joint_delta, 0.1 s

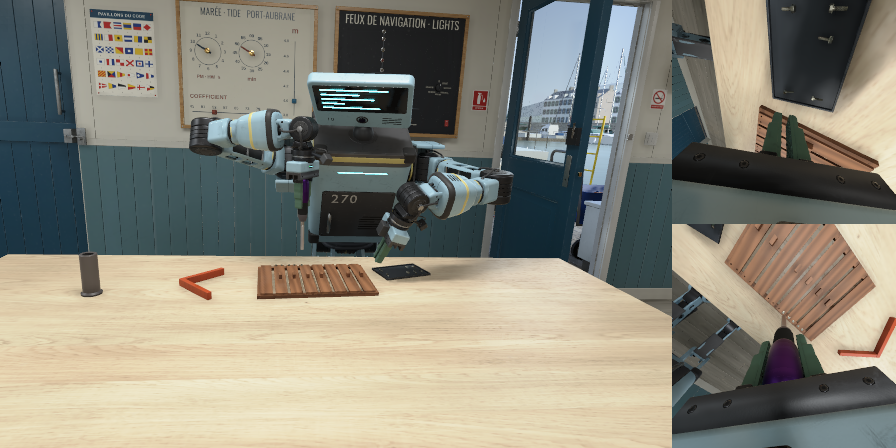R joints 147 51 -93 124 111 -95 13, 407 -209 963, 0 0 -100, 86 -50 0, 34. L joints 120 26 -92 99 110 -74 -14, 445 16 814, -30 -33 -89, 94 7 -34, 8. Torso joints 309. Base. Camera 1620 -242 1194, -97 11 -23, 10 99 4

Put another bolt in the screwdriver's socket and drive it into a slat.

R502500501499502498500466 L500514506502498456289501 B500500500
